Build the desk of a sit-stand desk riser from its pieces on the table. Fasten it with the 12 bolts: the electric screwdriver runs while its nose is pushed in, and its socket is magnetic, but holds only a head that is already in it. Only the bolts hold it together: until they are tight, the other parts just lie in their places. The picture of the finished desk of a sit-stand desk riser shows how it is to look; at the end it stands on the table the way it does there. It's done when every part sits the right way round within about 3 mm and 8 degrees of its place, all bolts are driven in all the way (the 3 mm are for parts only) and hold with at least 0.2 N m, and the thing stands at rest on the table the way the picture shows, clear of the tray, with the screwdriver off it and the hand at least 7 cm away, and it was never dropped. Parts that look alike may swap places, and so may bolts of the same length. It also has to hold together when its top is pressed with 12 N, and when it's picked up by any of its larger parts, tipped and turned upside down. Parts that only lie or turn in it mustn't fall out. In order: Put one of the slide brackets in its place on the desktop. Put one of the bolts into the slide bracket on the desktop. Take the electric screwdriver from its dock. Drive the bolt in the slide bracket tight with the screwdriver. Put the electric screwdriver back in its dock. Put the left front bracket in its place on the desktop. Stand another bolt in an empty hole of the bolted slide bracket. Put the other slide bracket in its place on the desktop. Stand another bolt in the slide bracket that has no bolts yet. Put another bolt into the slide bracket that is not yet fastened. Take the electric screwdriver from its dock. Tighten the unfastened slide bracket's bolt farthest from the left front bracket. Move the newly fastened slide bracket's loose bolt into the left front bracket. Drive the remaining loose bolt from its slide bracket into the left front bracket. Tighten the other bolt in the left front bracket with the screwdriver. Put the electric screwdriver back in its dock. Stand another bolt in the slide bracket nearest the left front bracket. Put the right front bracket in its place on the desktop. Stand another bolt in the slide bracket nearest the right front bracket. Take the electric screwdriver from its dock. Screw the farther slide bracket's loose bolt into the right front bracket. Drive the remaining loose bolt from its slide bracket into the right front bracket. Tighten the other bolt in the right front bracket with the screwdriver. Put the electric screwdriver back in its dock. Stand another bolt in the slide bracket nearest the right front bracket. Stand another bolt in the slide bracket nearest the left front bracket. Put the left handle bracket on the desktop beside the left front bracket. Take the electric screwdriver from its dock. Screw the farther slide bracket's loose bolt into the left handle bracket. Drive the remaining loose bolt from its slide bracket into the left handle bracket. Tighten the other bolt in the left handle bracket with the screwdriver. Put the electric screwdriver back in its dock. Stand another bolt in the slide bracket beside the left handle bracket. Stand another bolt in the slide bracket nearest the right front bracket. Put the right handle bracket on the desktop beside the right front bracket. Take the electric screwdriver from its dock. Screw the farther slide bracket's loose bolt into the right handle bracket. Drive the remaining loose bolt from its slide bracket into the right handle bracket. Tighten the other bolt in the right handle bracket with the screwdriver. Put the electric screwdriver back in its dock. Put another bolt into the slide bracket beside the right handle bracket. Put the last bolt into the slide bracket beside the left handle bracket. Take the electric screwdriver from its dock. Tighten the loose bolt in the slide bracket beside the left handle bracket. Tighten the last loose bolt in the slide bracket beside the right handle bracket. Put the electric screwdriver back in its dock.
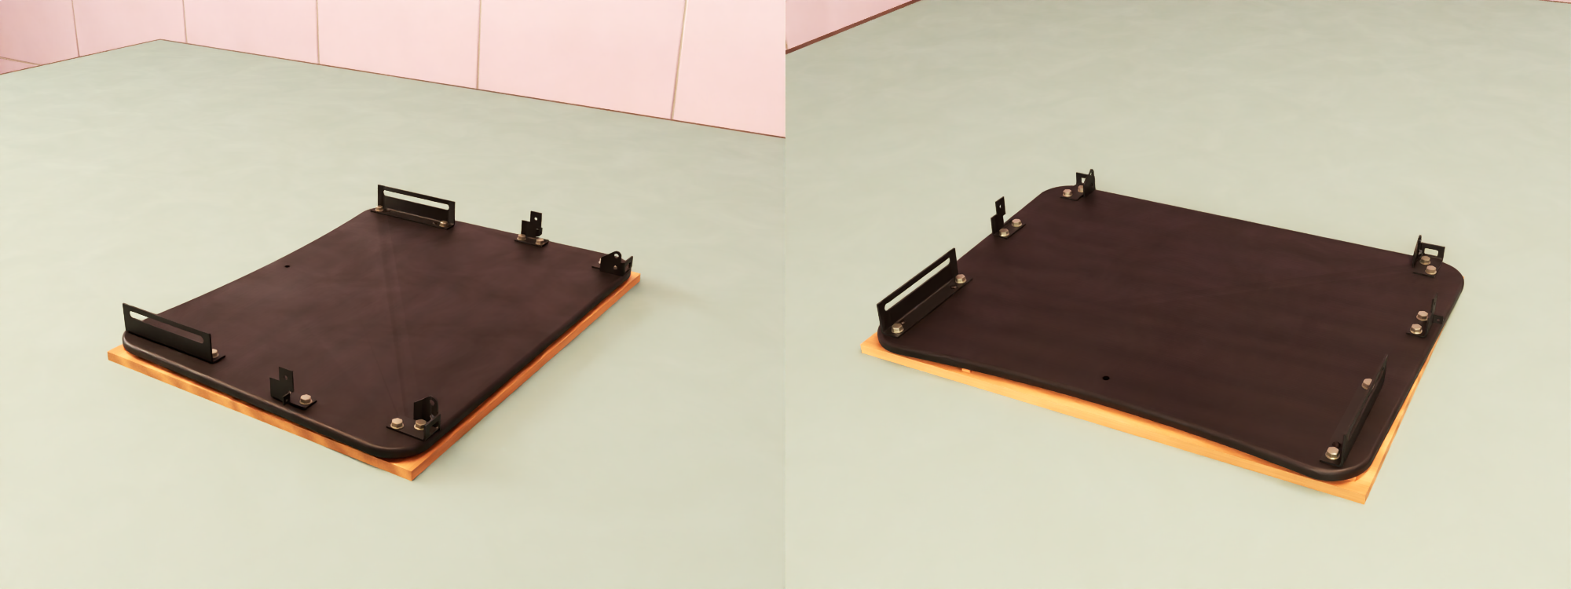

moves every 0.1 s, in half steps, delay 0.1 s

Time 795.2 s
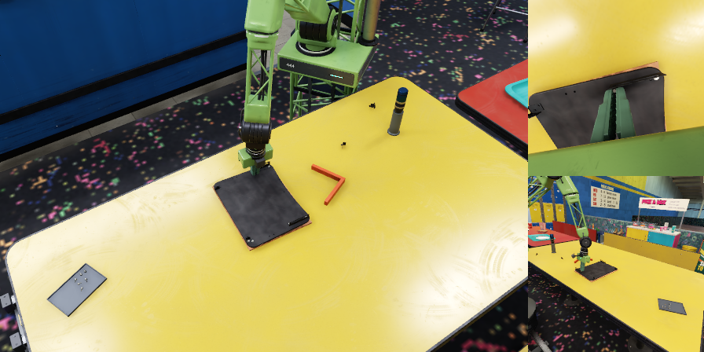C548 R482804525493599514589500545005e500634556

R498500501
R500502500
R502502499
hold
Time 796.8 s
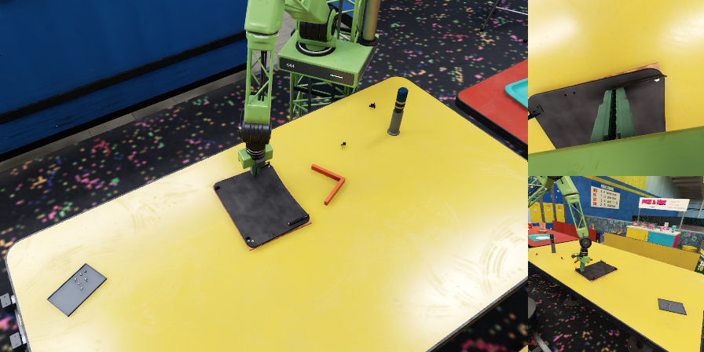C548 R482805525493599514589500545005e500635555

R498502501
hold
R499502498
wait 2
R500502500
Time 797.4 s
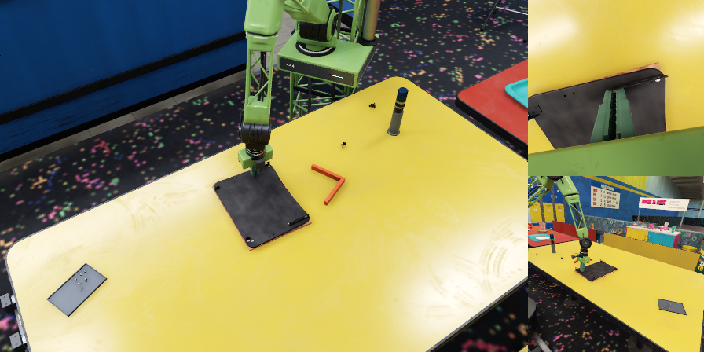C548 R482805525493599514589500545005e500635555

R502502499
hold
R500504500
hold
R498504501
hold
R500500500
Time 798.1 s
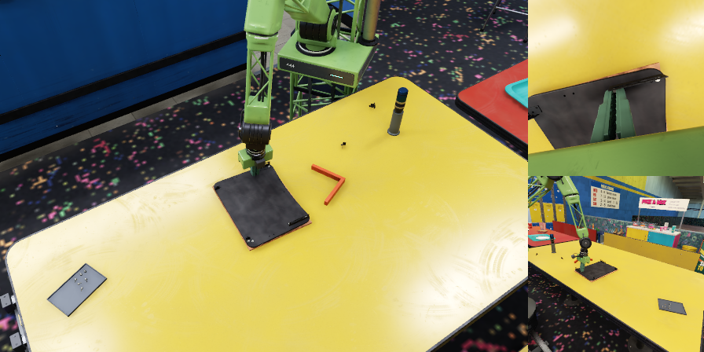C548 R482805525493599514589500545005e500635555

R498502501
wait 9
R500502500
R500500500
hold
R500498500
hold
R500500500500500500514
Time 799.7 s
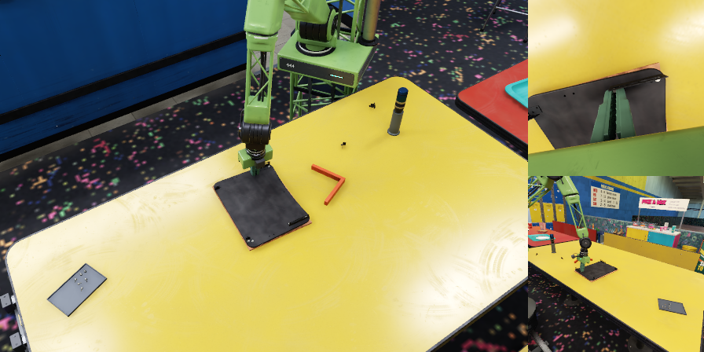C548 R482805525493599514589500545005e500635555

R500500500500500500504
hold
hold
hold
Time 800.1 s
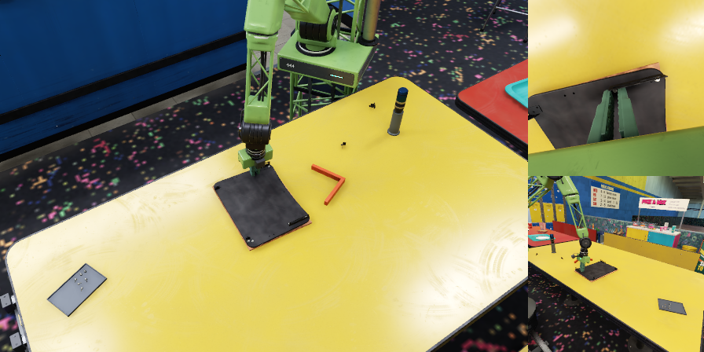C548 R482805525493599514589500545010e500635555

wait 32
R501490502
R501474502
R502456499
R501442497
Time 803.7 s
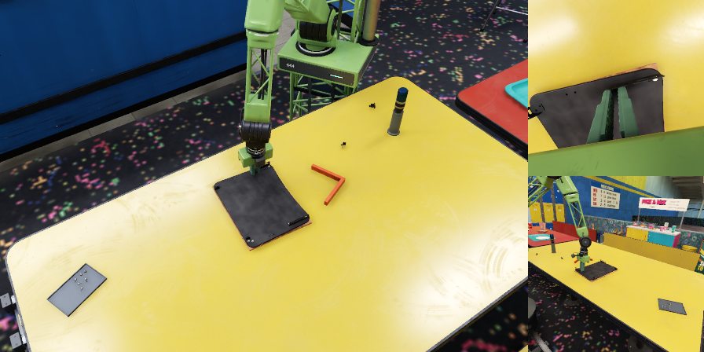C548 R482803525493599514589500545010e501633557

R500434500
R498430501
R498442501
R500460500500500500500
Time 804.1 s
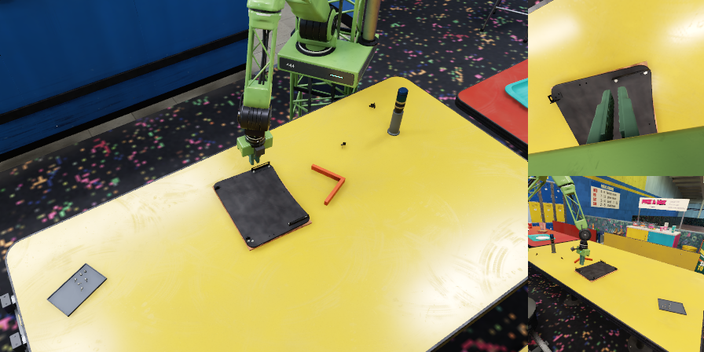C548 R482789525493599514589500545010e504623565

R500478500
hold
hold
hold
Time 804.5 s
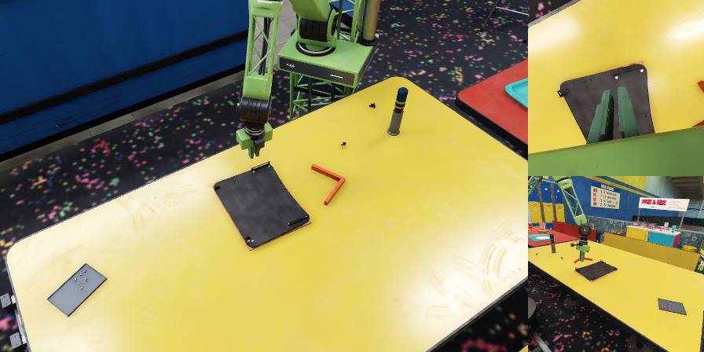C548 R482783525493599514589500545010e505619569

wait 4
B499501501
B493505505
B482511511
B472518518
B464525523
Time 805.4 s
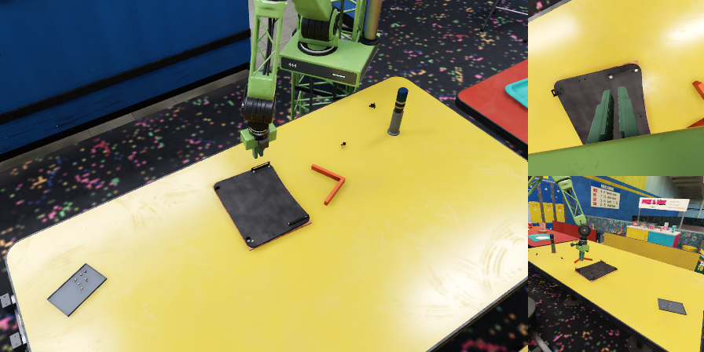C548 R487783526493599514589500546010e510619570

R502500499 B457530528
B452534531
B449538534
B449540534
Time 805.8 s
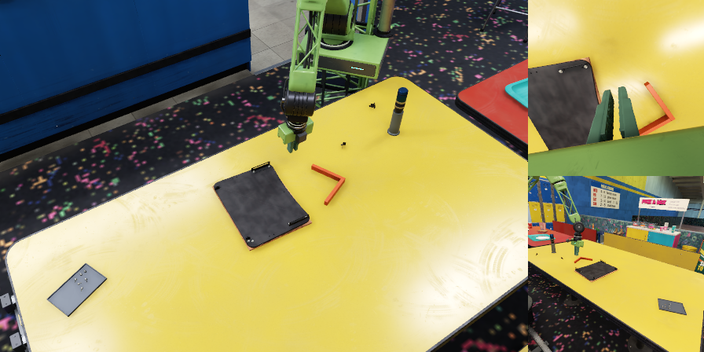C548 R520783533492599513585500553010e539619578

B452541534
B456540532
B460536529
B467532525
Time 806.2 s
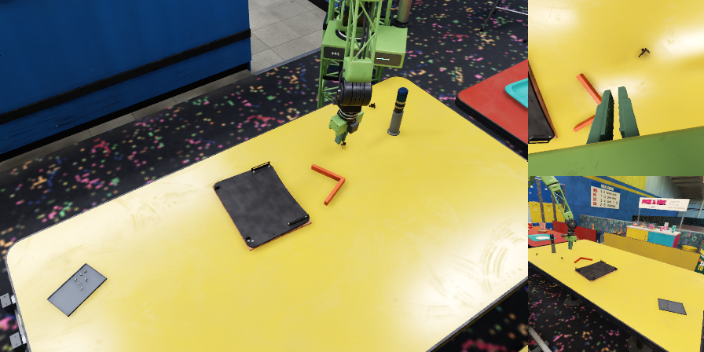C548 R562783542490599512579500562010e576619590

B475526519
B483517513
B492509507
hold
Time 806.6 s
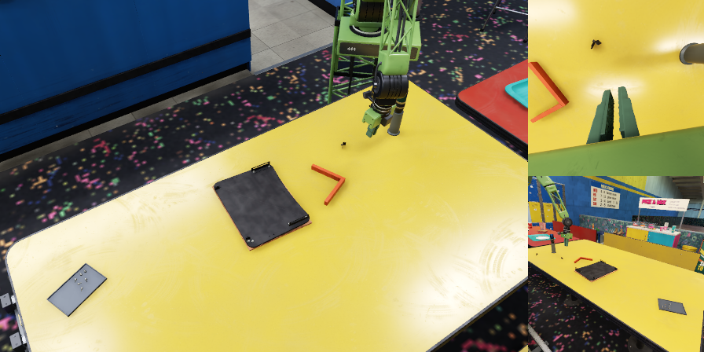C548 R587783550489599511575501566010e598619598

hold
hold
hold
hold
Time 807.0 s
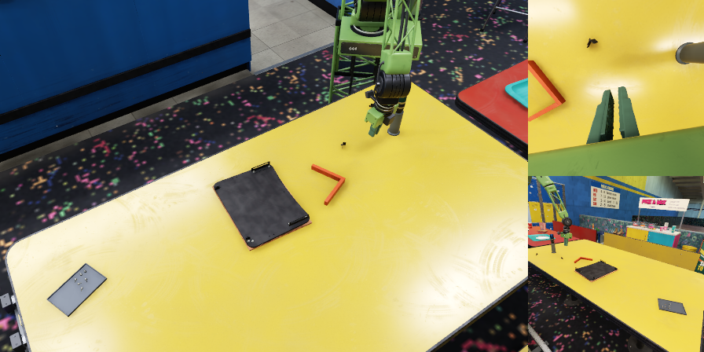C548 R588783550489599512575500567010e599619598

hold
hold
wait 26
R501496502500500500505
R504486505497500499500
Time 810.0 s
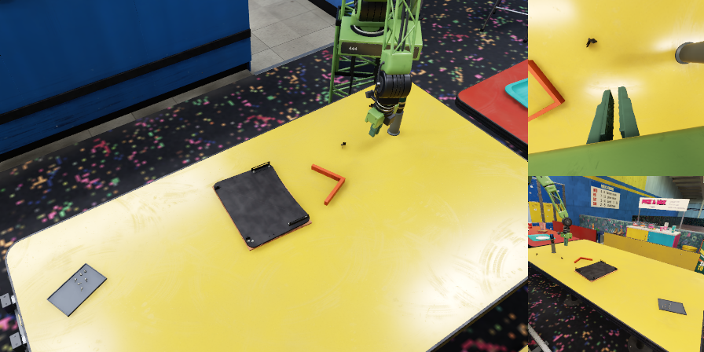C548 R588783550489599512575500567010e599619598

R510470506496498500509
R517450512493496499500
R522436518492496497510
R523428525490496498500
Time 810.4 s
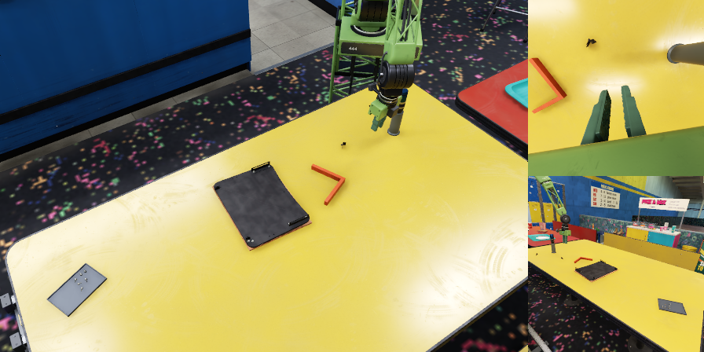C548 R591775552490599507573502568023e601614604

R525426530490494498510
R532424534489494496500
R534424539489494496513
R538428542491492495500
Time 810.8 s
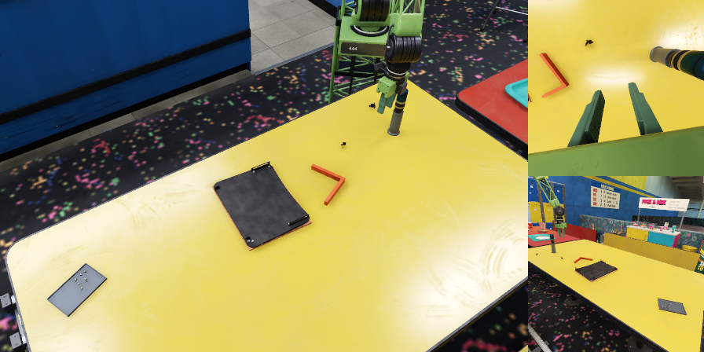C548 R597759558492600499571507570044e604601620

R541436545493490495512
R546452554496490495500
R554472561499490494500
R558496565505490493500
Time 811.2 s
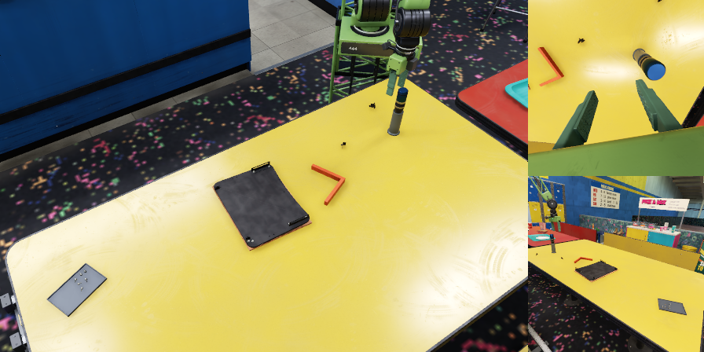C548 R607746569495600493566508575064e609590638

R552518562508490494500
R539536545509492496500
R524544526510496497500
R511540510
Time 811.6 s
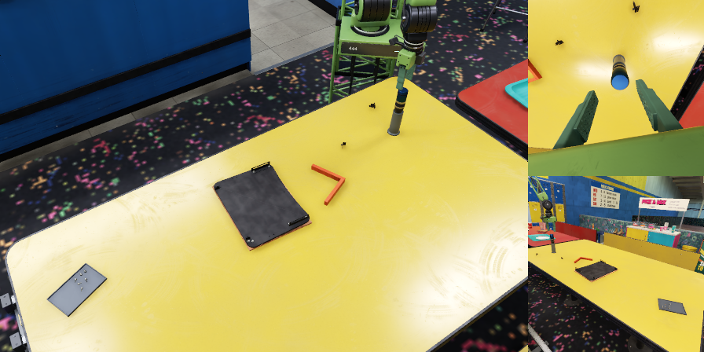C548 R616751581499600498561502579064e613588642

R504528503
R499512503
hold
hold
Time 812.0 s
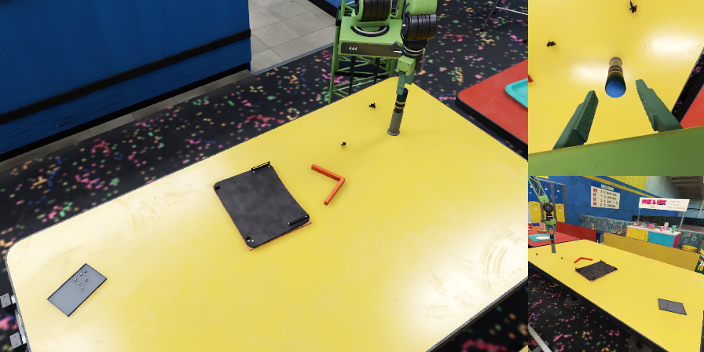C548 R617756581499600500561500580064e614591636

hold
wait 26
R500508500500500500494
R499520498
R499536498500500500487
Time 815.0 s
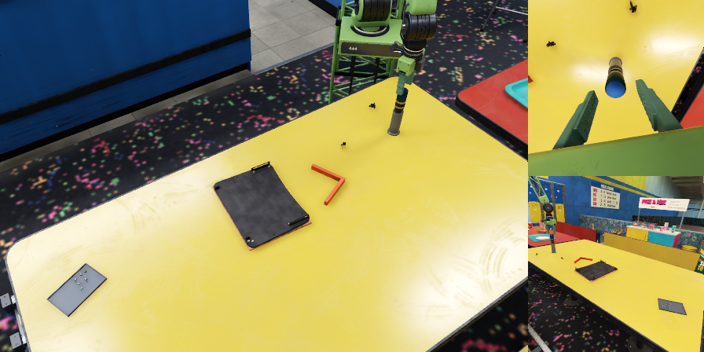C548 R617756581499600500561500579064e614591636

R500548500
R500552500500500500484
R500548500
R501542502
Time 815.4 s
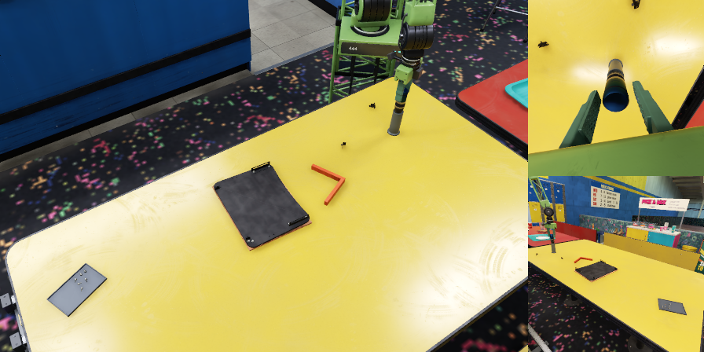C548 R617766581499600500561500579047e615597627

R503534501
R500524500
hold
R500502500500500500503
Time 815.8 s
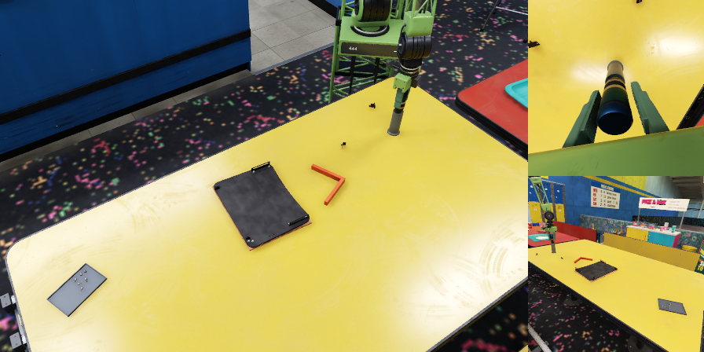C548 R617774581499600500561500579048e615601620

R500500500500500500460
R500500500500500500460
R500498500500500500460
R500500500500500500461
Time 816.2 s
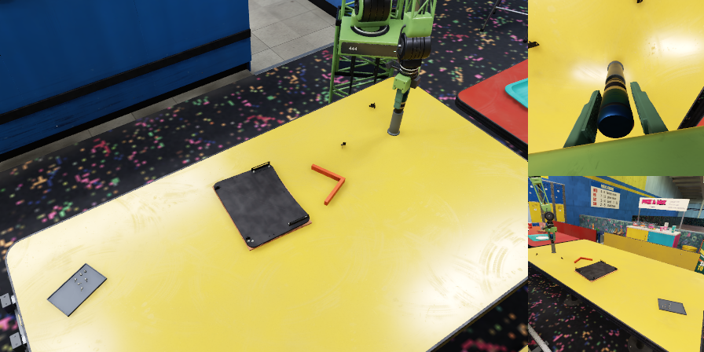C548 R617774581499600500561500579039e615601619

R501500502
hold
hold
hold
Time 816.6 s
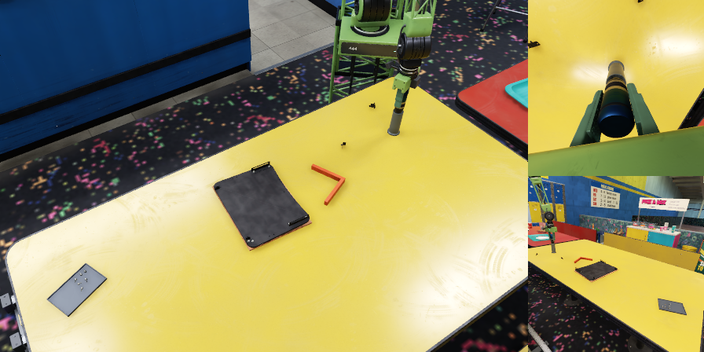C548 R617774581499600500561501579036e615601619

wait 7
R502496504
R503482501
R503464501
R500440500
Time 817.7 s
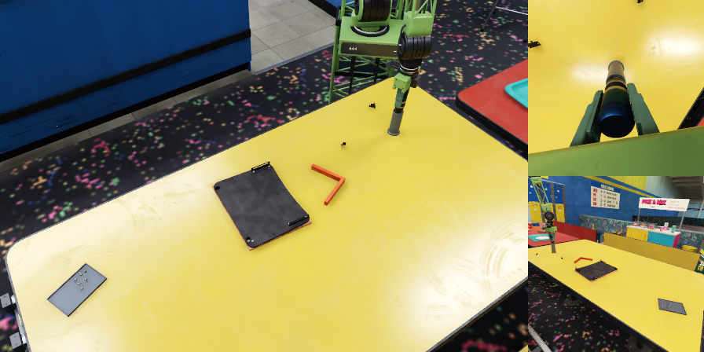C548 R617773581499600500561500579036e615601621

R498426501
R500416500
R501416497
R500424500
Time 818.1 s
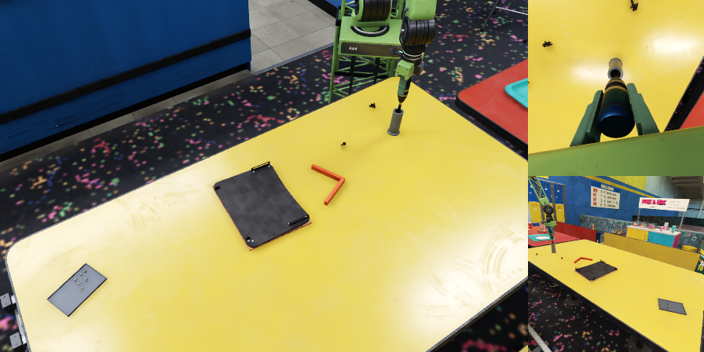C548 R617758581499600500561500580036e614592634

R499436503
R498454501
R499468498
R499484498
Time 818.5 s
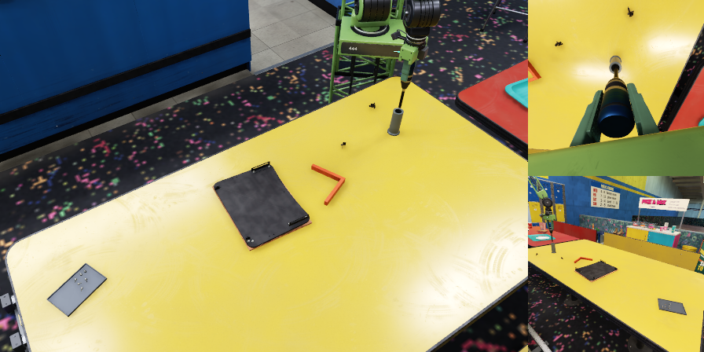C548 R617744582499600500561500580036e614586647

hold
hold
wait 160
R500496500
R500484500
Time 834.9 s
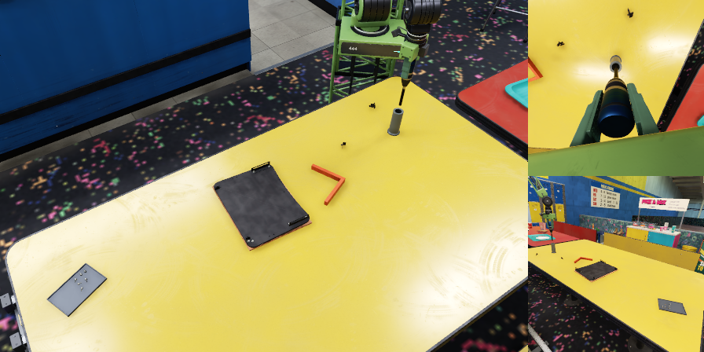C548 R617742581499600500561500579036e613585649

R501468502
R501450502
R500440500
R499448498
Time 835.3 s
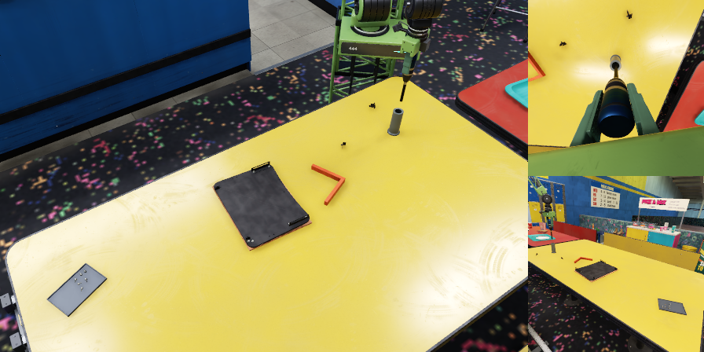C548 R617736581499600500561500579036e613583654

R500464500
R500482500
R500492500
hold
